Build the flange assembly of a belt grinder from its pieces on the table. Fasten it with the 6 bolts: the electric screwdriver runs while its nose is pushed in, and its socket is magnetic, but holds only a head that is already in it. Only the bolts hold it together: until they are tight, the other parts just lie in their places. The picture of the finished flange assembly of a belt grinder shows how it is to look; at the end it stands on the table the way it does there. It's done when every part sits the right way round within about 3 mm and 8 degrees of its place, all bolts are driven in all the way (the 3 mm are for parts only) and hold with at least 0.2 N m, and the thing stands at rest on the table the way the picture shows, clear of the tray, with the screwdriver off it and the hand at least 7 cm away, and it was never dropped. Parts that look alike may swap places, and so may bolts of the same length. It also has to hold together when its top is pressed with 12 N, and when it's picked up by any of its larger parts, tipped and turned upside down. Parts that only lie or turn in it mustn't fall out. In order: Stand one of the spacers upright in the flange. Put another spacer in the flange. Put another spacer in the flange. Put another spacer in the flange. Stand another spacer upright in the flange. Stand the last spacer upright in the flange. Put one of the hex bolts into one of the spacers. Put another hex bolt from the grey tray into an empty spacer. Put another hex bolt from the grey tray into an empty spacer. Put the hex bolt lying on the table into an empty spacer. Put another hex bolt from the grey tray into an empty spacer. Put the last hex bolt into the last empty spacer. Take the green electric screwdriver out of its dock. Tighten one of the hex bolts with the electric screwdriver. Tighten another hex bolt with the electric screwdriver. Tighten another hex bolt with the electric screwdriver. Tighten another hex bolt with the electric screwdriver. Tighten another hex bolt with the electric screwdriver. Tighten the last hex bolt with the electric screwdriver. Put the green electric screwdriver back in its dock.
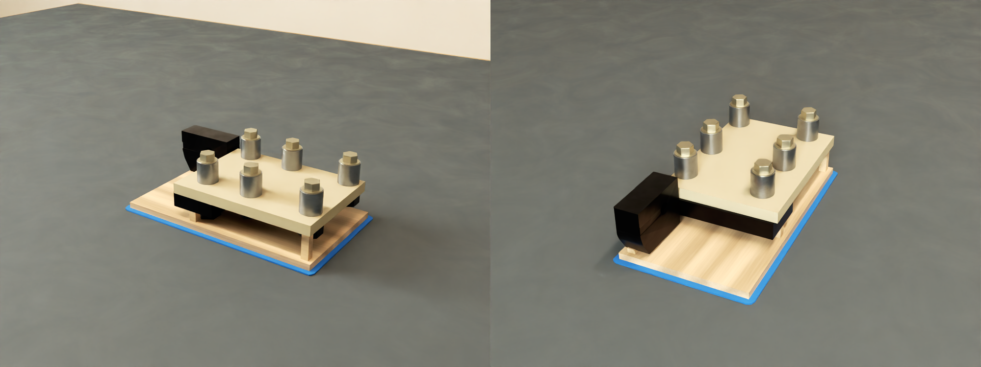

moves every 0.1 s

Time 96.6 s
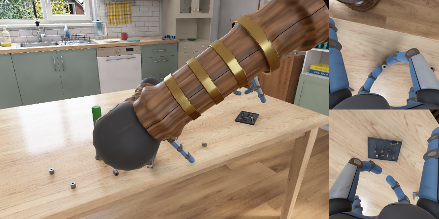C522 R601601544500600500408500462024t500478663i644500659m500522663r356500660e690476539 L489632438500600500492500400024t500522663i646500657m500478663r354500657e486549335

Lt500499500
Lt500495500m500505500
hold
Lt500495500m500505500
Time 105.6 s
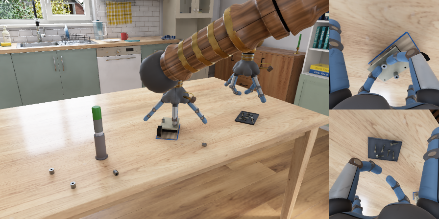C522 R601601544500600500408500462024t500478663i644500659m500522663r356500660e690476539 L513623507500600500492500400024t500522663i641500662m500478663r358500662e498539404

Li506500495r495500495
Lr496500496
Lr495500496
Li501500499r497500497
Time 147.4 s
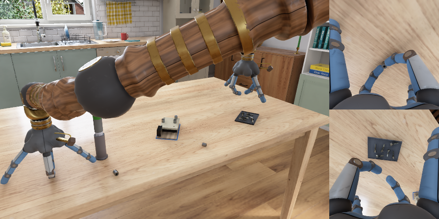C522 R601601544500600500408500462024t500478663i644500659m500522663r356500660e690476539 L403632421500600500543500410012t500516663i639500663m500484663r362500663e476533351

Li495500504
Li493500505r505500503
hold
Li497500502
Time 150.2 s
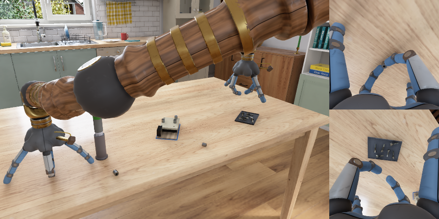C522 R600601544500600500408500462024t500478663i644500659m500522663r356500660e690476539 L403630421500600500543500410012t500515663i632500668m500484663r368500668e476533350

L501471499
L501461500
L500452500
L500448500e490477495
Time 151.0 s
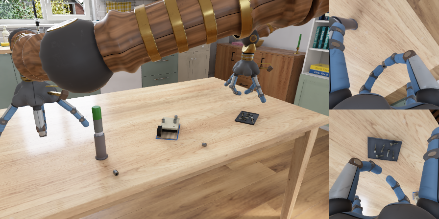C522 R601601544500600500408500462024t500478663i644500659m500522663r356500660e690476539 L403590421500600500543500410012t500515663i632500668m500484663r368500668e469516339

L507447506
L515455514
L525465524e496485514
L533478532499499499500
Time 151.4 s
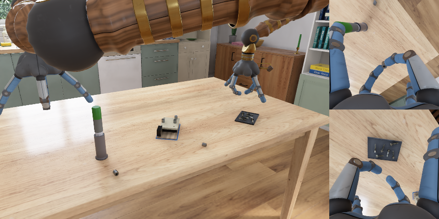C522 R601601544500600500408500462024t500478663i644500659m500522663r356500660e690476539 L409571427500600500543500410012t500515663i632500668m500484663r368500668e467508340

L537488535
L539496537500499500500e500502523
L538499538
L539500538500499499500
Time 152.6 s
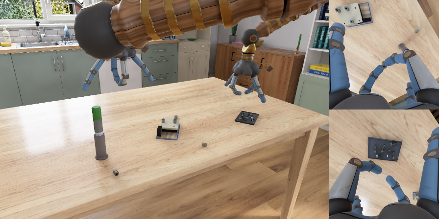C522 R601601544500600500408500462024t500478663i644500659m500522663r356500660e690476539 L459568478501600499547499412012t500515663i632500668m500484663r368500668e471510375

L539500537
L539501536e514498538
L538500535500499500500
L538499535
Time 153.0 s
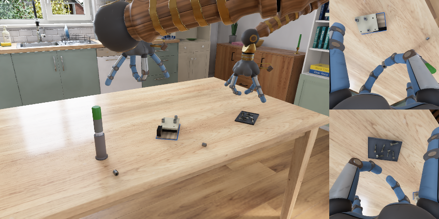C522 R601601544500600500408500462024t500478663i644500659m500522663r356500660e690475539 L475569495500600499549499413012t500515663i632500668m500484663r368500668e477509391

L539499536501499500500
L539501536e521497539
L538506536501499500500
L533516532
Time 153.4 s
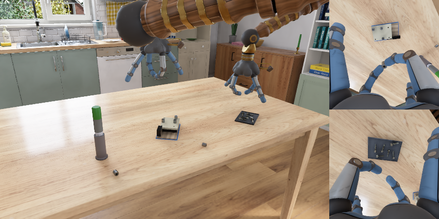C522 R601601544500600500408500462024t500478663i644500659m500522663r356500660e690476539 L492570511500600499550499413012t500515663i632500668m500484663r368500668e486509407

L526531525e524510528
L516543516
L506551506
L501554500
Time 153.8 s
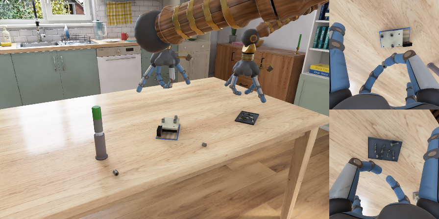C522 R601601544500600500408500462024t500478663i644500659m500522663r356500660e690476539 L500587520500600499550499414012t500515663i632500668m500484663r368500668e495516416

L499555498e513523503
L500551497
L499544497
L500535496
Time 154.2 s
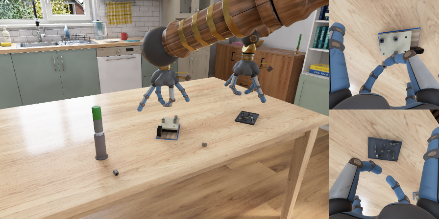C522 R601601544500600500408500462024t500478663i644500659m500522663r356500660e690476539 L500609520501600499550499413012t500515663i632500668m500484663r368500668e500525416

L500524497
L500513498
hold
hold
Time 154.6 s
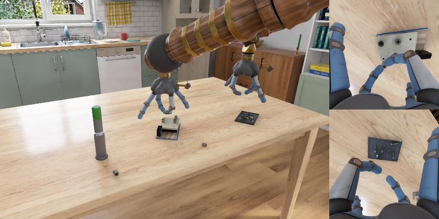C522 R601601544500600500408500462024t500478663i644500659m500522663r356500660e690476539 L500617520500600500550500413012t500515663i632500668m500484663r368500668e502528416

hold
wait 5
Lm500504497
hold
hold
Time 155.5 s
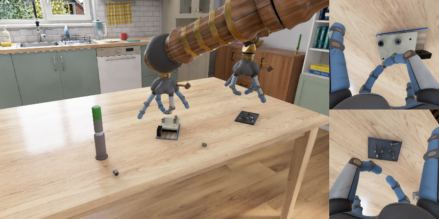C522 R601601544500600500408500462024t500478663i644500659m500522663r356500660e690476539 L500616520500600500550500413012t500515663i632500668m500484663r368500668e502529416

Lm500504498
hold
hold
hold
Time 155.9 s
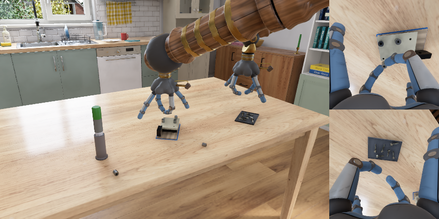C522 R601601544500600500408500462024t500478663i644500659m500522663r356500660e690476539 L500616520500600500550500413012t500515663i632500668m500484663r368500668e502529416

hold
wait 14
L501501499500499500500
L501505500
L501509501
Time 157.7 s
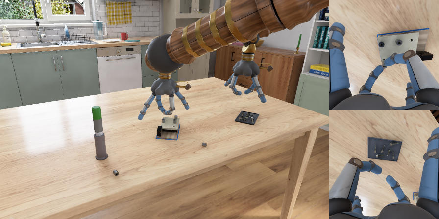C522 R601601544500600500408500462024t500478663i644500659m500522663r356500660e690476539 L500618520500600500551500414012t500515663i632500668m500484663r368500668e502529417

L500511500
L500511498e506501506
L500508498
L500504499t500498499m500502499
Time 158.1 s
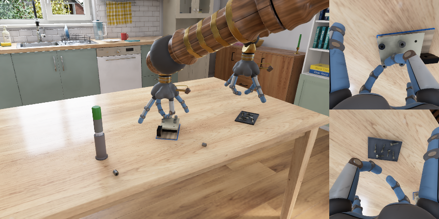C522 R601601544500600500408500462024t500478663i644500659m500522663r356500660e690476539 L500623521500600500551500414012t500515663i632500668m500484663r368500668e504530418

Lt500499500m500501500
Lt500501500m500499500
Lt500502500m500498500
Lt500503499m500498499
Lt500503500m500497500
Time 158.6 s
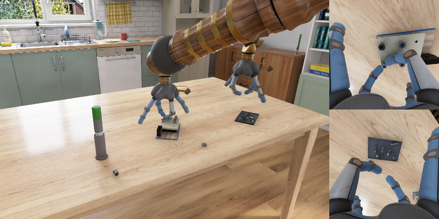C522 R601601544500600500408500462024t500478663i644500659m500522663r356500660e690476539 L500623521500600500551500414016t500518663i632500668m500482663r368500668e504530418

L500499498t500505500i504500497m500495500r496500497
Li509500494m500496500r491500494
Li511500492r489500492
Li509500493r491500493
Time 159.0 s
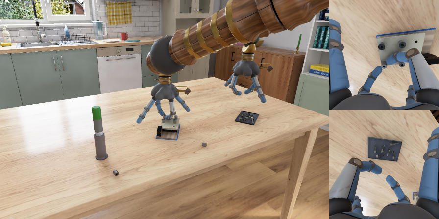C522 R601601544500600500408500462024t500478663i644500659m500522663r356500660e690476539 L500623520500600500551500414024t500522663i641500662m500478663r358500662e504530418

Li506500495r495500495
Lr497500497
Lr496500496
Li501500499r495500496
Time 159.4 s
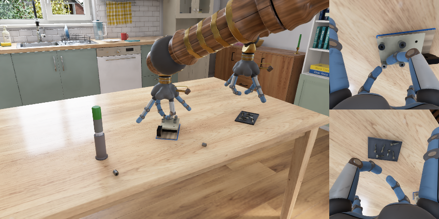C522 R601601544500600500408500462024t500478663i644500659m500522663r356500660e690476539 L500623520500600500551500414025t500522663i645500658m500478663r358500661e504530418

hold
Lr496500496
Lr499500499
hold
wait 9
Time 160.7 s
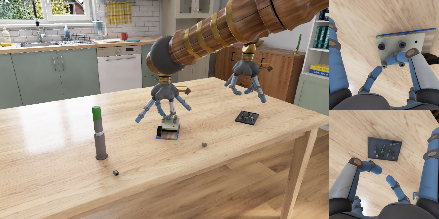C522 R601601544500600500408500462024t500478663i644500659m500522663r356500660e690476539 L500623520500600500551500414025t500522663i646500658m500478663r354500658e504530418

L500497498
L500491498
L501484498
L503478496500502500500
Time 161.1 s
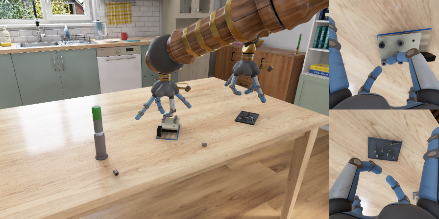C522 R601601544500600500408500462024t500478663i644500659m500522663r356500660e690476539 L501619520500600500551500414025t500522663i646500658m500478663r354500658e503529417

L505477492500504500500
L510483484500506500500
L516492476500508500500e487503483
L522498469500510499500
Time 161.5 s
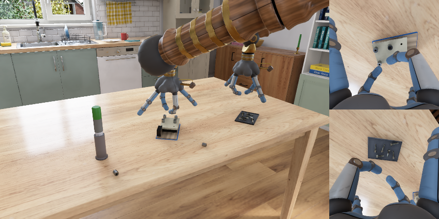C522 R601601544500600500408500462024t500478663i644500659m500522663r356500660e690476539 L506613513499600501541501409025t500522663i646500658m500478663r354500658e497529410

L525499464499512499500
L528500461499513499500e488510475
L528500461499513499500
L528500460499513499500
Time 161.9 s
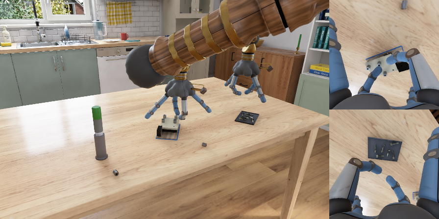C522 R601601544500600500408500462024t500478663i644500659m500522663r356500660e690476539 L518613497500600501523501403025t500522663i646500658m500478663r354500658e490534397

L527500459499513500500e491507477
L526501459499513500500
L526502460499513499500
L527504461499513499500e495506481
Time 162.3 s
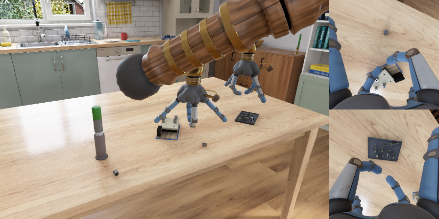C522 R601601544500600500408500462024t500478663i644500659m500522663r356500660e690476539 L530613480499600501504501400025t500522663i646500658m500478663r354500658e486537386

L526507462499513499500
L521514469498511499500
L516519478498509499500
L510516487499507500500
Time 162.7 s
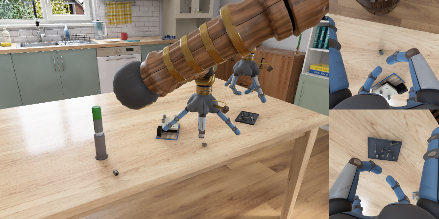C522 R601601544500600500408500462024t500478663i644500659m500522663r356500660e690476539 L538620468500600500488500401025t500522663i646500658m500478663r354500658e486541379

L507511492500504500500
L504506496
L501501498
hold
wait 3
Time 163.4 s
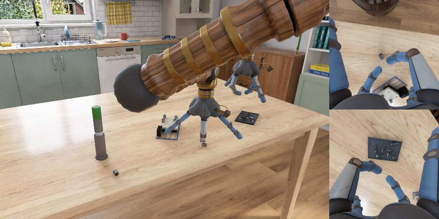C522 R601601544500600500408500462024t500478663i644500659m500522663r356500660e690476539 L539622467500600500486500401025t500522663i646500658m500478663r354500658e486542378

L500500499500501500500
Le499497503
L500499499500500500500
hold
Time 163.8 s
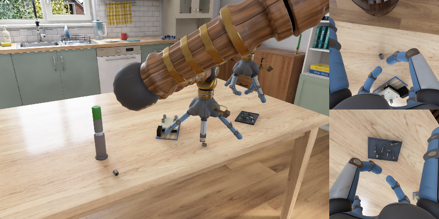C522 R601601544500600500408500462024t500478663i644500659m500522663r356500660e690476539 L539622467500600500485500401025t500522663i646500658m500478663r354500658e486541378

hold
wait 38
L501503498
L503508499500501500500
L504512499500502500500
